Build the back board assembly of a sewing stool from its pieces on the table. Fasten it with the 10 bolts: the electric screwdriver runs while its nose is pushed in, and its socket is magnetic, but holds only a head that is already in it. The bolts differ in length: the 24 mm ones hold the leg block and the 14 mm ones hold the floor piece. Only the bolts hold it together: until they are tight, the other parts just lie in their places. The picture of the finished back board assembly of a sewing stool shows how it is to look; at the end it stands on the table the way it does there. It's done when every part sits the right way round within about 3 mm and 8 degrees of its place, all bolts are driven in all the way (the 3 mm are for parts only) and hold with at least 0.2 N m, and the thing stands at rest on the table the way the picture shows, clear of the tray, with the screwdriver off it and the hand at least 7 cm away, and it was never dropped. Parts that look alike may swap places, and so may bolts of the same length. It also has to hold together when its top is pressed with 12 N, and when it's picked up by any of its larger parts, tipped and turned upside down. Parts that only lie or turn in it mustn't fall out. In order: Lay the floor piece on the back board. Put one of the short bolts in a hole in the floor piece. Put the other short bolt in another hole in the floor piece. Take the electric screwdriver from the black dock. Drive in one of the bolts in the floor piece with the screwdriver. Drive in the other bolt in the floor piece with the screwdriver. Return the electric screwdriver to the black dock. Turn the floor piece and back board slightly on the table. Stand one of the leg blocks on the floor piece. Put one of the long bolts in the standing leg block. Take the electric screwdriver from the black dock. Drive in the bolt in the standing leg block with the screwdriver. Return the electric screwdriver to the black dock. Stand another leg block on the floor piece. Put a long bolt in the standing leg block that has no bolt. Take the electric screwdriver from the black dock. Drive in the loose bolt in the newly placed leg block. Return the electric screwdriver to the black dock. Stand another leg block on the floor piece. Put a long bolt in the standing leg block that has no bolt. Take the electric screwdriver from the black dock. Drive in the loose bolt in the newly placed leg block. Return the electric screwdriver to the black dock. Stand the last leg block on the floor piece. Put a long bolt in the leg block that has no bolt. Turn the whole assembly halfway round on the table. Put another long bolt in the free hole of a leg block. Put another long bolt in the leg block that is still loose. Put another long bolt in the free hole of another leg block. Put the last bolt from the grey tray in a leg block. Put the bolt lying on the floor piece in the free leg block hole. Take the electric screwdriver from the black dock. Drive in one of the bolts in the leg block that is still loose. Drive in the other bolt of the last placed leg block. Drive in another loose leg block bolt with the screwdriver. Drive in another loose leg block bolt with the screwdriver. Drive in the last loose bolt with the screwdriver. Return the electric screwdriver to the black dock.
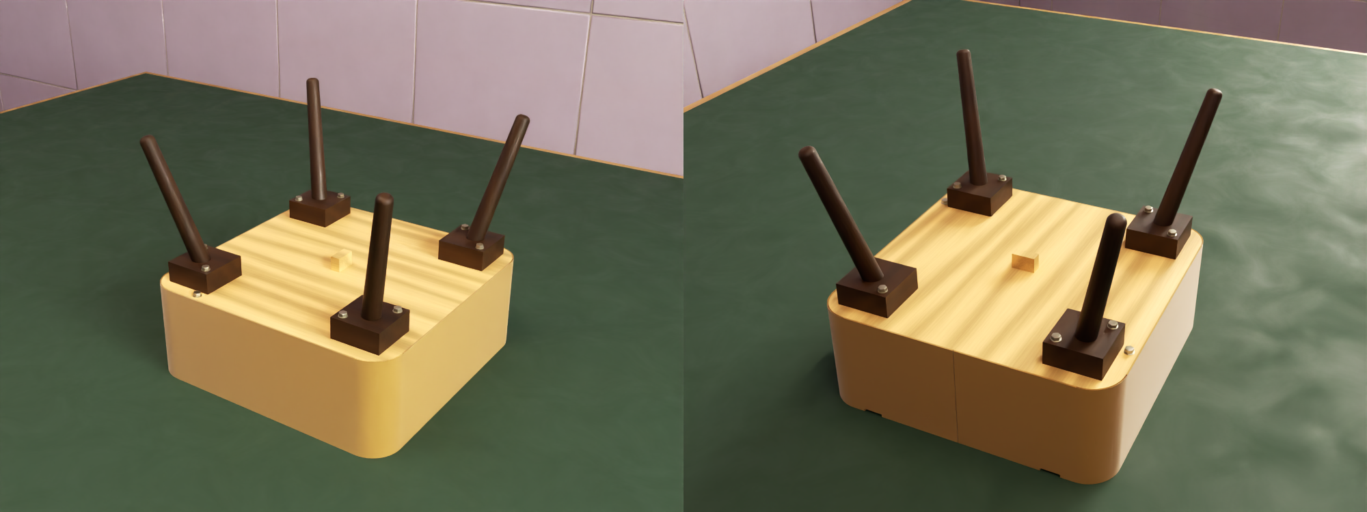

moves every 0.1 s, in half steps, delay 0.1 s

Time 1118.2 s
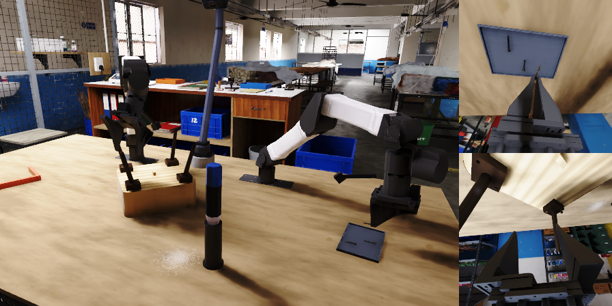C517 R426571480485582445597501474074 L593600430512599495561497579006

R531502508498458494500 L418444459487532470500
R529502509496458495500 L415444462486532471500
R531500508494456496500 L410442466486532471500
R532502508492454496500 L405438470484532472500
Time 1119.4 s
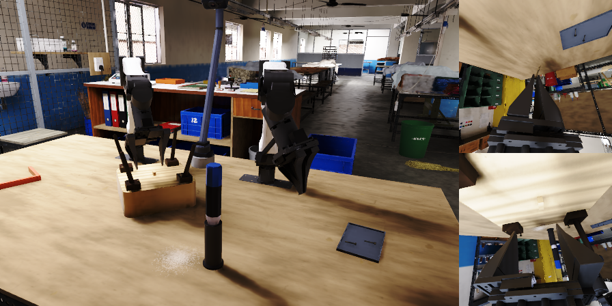C517 R443582481531577445588497547074 L540572416539577451590479539006

L401454544477518489500
L401454550475518490500
L406458559474518492500
L412462563473520495500
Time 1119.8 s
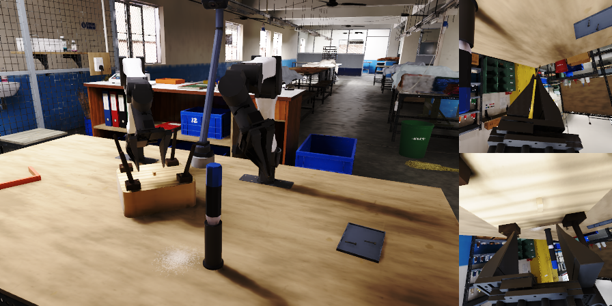C517 R444583481533576445587498549074 L521565423537567436593477530006

L418464567473520497500
L420466575472520499500
L428470578471518502500
L434474585470520504500
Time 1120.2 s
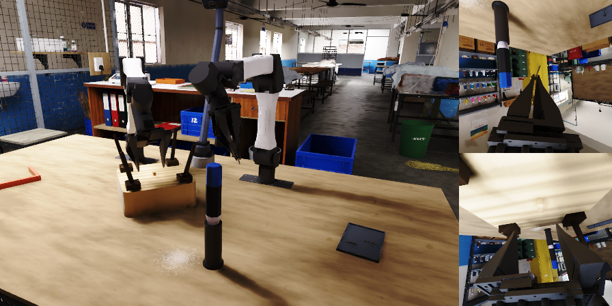C517 R444583481533576445587498549074 L504559435528555421596479519006

L442476588470520506500
L450478592471520508500
L458482598472522512500
L466486601472522516500
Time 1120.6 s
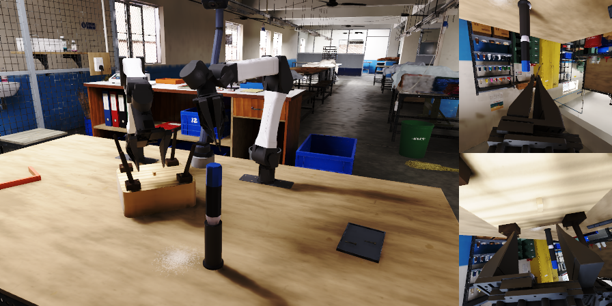C517 R444583481533576445587498549074 L492555451515541410598485509006

L475492602471524521500
L483498602472524523500
L485510595476522523500
L481522583481520524500
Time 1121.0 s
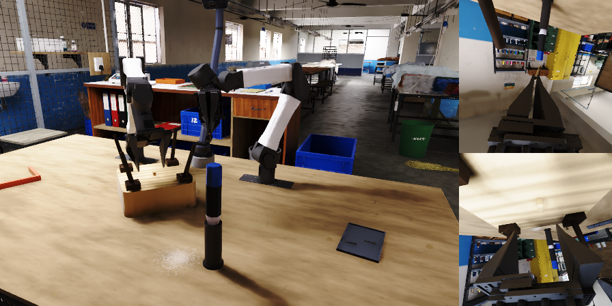C517 R444583481533576445587498549074 L486553470495525403600497494006

L468540564486518520500
L453558548488514515500
L441572536491510512500
L440582528494506506500
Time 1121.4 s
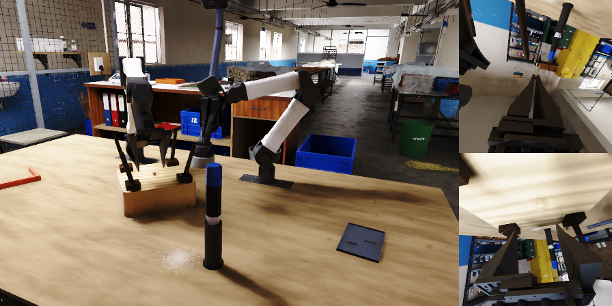C517 R444583481533576445587498549074 L478561484479514403598509480006

L450580520495504504500
L467570514496504499500
L482556502
L490544491
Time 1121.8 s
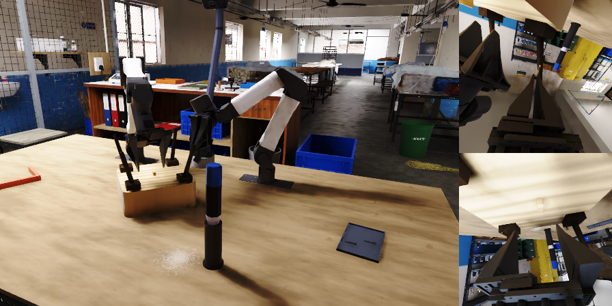C517 R444583481533576445587498549074 L470575488476511404597512477006

L493534486
L496528482
L499524485
L502520489
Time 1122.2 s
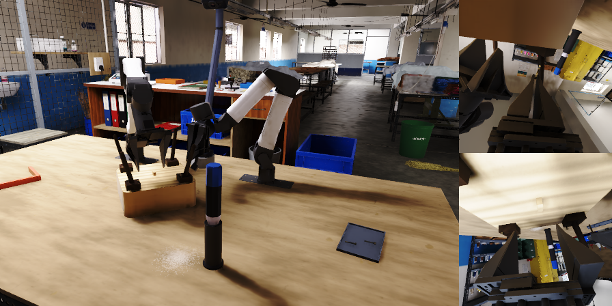C517 R444583481533576445587498549074 L468580485476510404596512477006

L502516493
hold
hold
hold
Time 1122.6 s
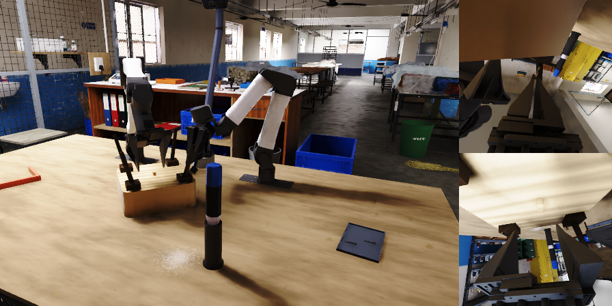C517 R444583481533577445587498549074 L468581484476510403597512477006

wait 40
L502508499499502498500
hold
L501510497
L499510496497502499500
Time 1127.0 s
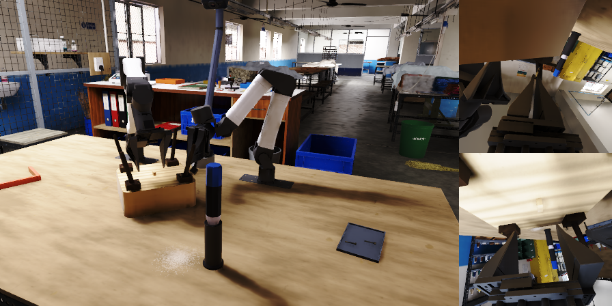C517 R444583481533577445587498549074 L468581484475509404596513477006

L499512496
hold
L502510499
L502512499
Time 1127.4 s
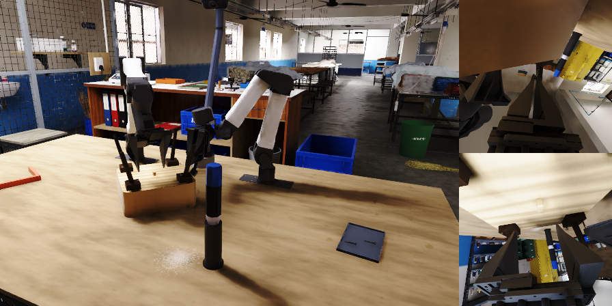C517 R444583481533577445587498549074 L468582484475508404596513476006

L502514499
L503512501501500496500
L503510501
hold
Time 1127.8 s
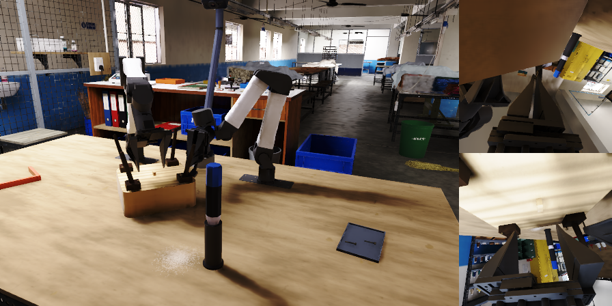C517 R444583481533577445587498549074 L468583484475508404596512476006

hold
hold
hold
hold
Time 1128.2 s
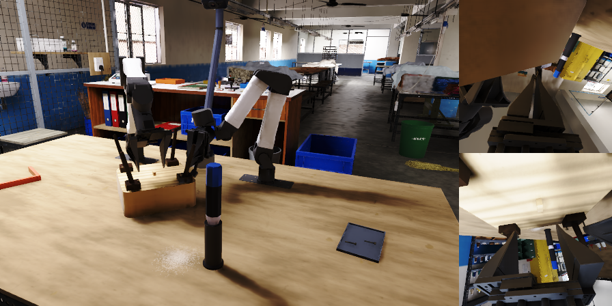C517 R444583481533577445587498549074 L468583484475509404596512476006

hold
hold
hold
hold
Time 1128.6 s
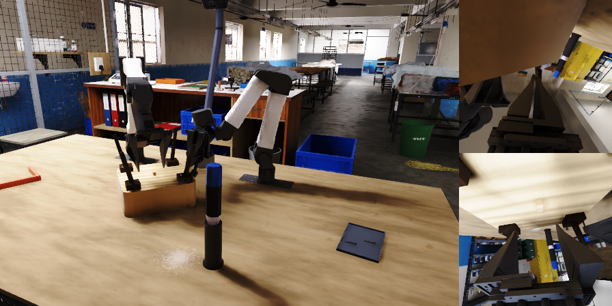C517 R444583481533577445587498549074 L468583484475509404596512476006

hold
hold
hold
hold
hold
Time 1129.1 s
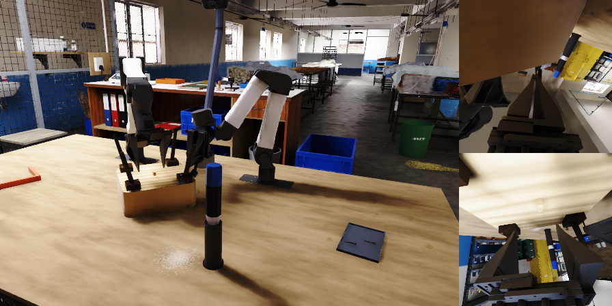C517 R444583481533577445587498549074 L468583484475509404596512476006

hold
hold
hold
hold
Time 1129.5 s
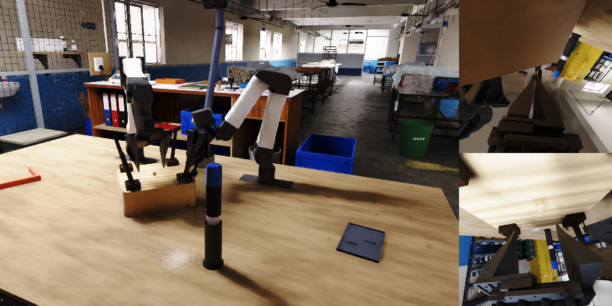C517 R444583481533577445587498549074 L468583484475509404596512476006

hold
hold
hold
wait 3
R505512502
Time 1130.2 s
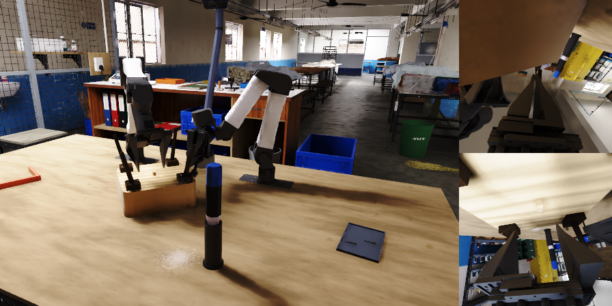C517 R444583481533577445587498549074 L468583484475509404596512476006

hold
hold
hold
hold
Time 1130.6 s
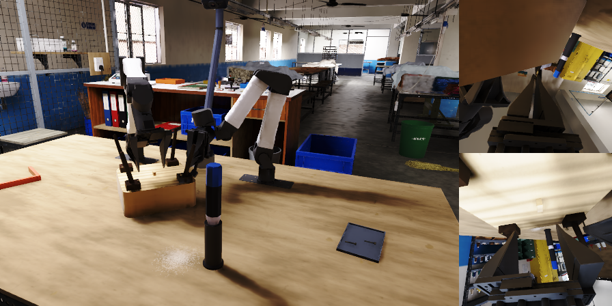C517 R444583481533577445587498549074 L468583484475509404596512476006

hold
hold
hold
hold
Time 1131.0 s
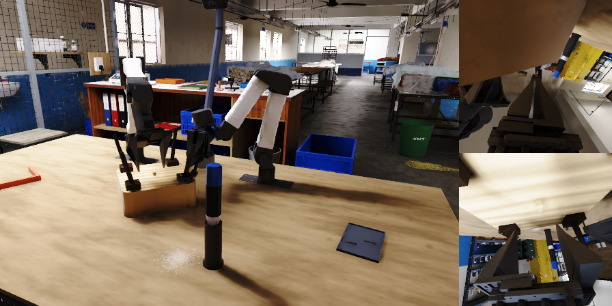C517 R444583481533577445587498549074 L468583484475509404596512476006

L504508499
L504510501
L504514501
L506516498499498498500
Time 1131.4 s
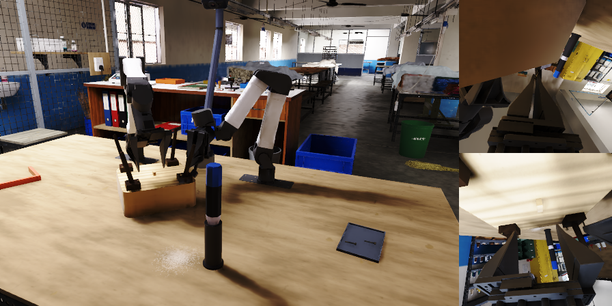C517 R444583481533577445587498549074 L468584484475509404596512476006

L504516501
L506516498
hold
L504512499499498498500
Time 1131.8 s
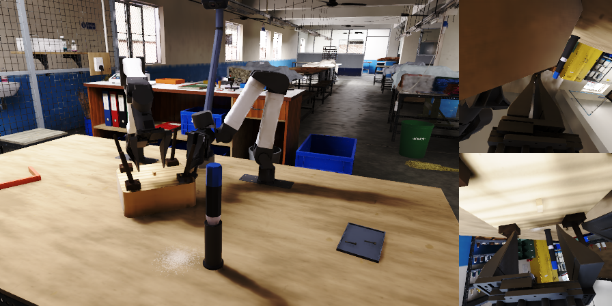C517 R444583481533577445587498549074 L468586484475509404596512476006

L504512501
hold
L506508498500498500500
L506506498500498500514
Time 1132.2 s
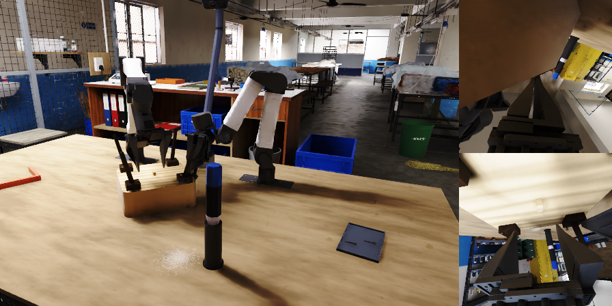C517 R444583481533577445587498549074 L468587484475509404596512476006

L504506501500498500505
L506506498
hold
hold
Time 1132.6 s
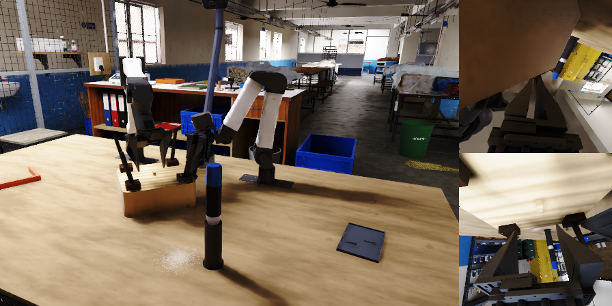C517 R444583481533577445587498549074 L468587484476509403596512477011

L504504499
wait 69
L503500501
L498494507501500502500
L498488511
L497482516
L496470518
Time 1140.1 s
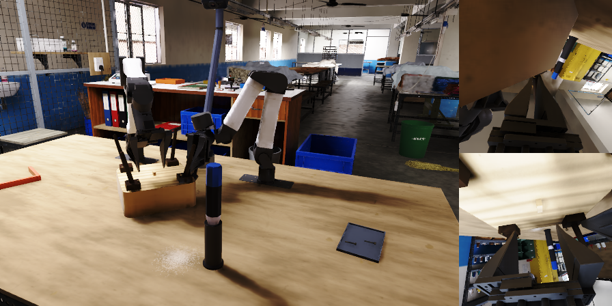C517 R444583481533577445587498549074 L468587485475509404597511476011

L496456518499500504500
L498436518499500504503
L505418515501498504500
L515404507501496502500
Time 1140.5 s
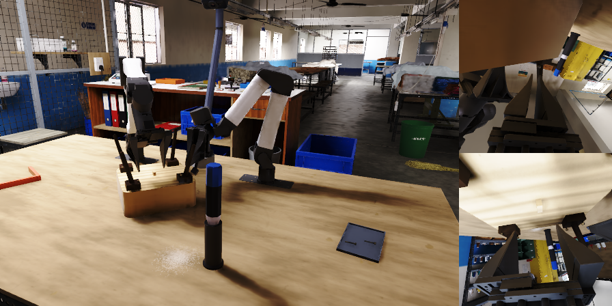C517 R444583481533577445587498549074 L468580489475510404596511476014

L527396497501494502500
L537396491502494499503
L545396488
L547406477506492498500
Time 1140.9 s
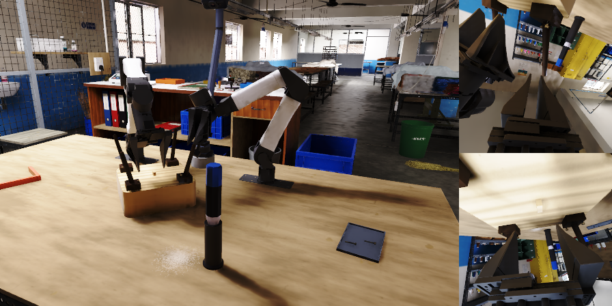C517 R444583481533577445587498549074 L472562488477511403597510478017

L541422460509486497500
L529444439514480493500
L516466420518476491500
L513484404523474492500
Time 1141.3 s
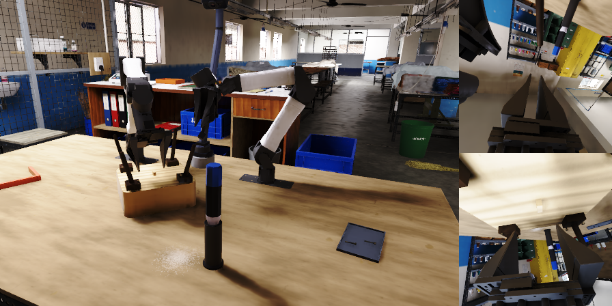C517 R444583481533577445587498549074 L478550482484516403599507485017

L516494397525472493500
L528500394528470496500
L537504396528468501500
L546508401528470501500
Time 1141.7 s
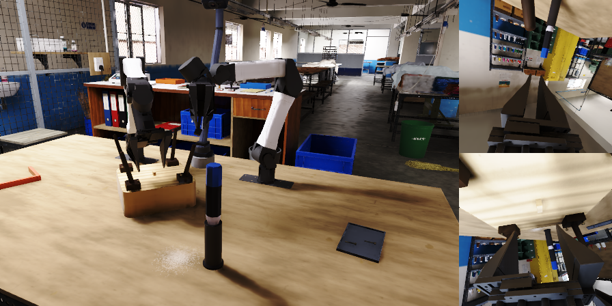C517 R444583481533577445587498549074 L482548463502531405600501503017

L552512407526474501500
L560514411525474504500
L567514413525474506500
L574514415524474508500
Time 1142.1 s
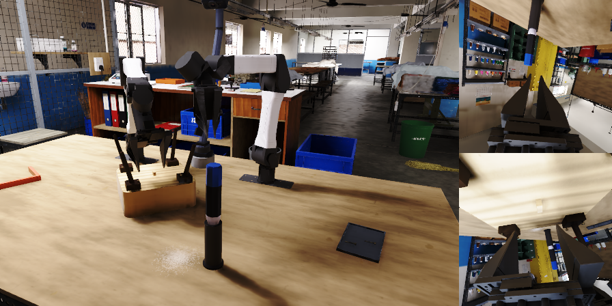C517 R444583481533577445587498549074 L492550443520547414597500523017

L579516419523474511500
L583520424522474514500
L585522429522474514500
L589522434520476514500
